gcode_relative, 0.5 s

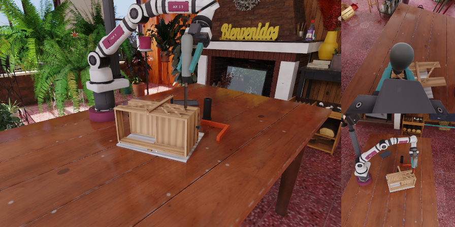R 526 32 300, 16 -62 -77, -97 -26 1, 29. Camera 954 -446 395, -67 65 -36, 69 72 -1

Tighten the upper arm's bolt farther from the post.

G91 G1 X0.0 Y0.0 Z0.0 A0.0 B0.0 C0.0 S0.3
